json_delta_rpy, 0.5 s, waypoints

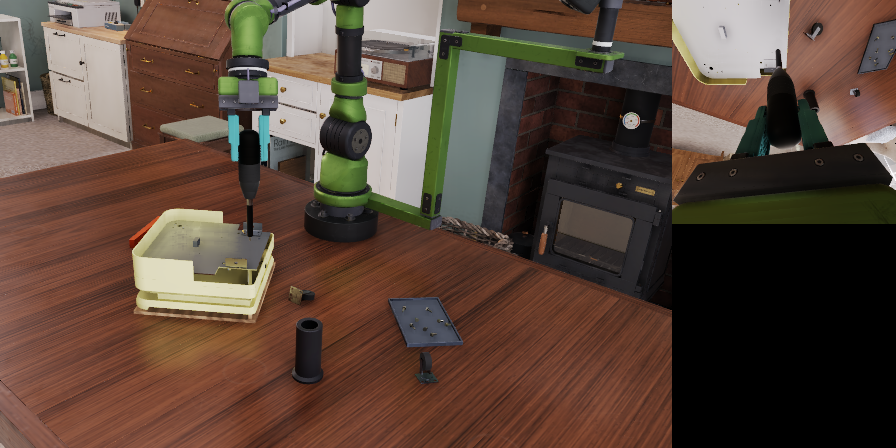R 370 100 1036, 21 26 -94, -76 65 1, 37. Camera 1057 870 1362, -70 -59 -40, -66 75 5

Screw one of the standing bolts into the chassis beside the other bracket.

{"arm": {"position": {"x": -58.8, "y": -37.0, "z": -12.6}, "rotation": {"roll": 0.0, "pitch": -1.1, "yaw": 0.0}, "grip": 0.29}}
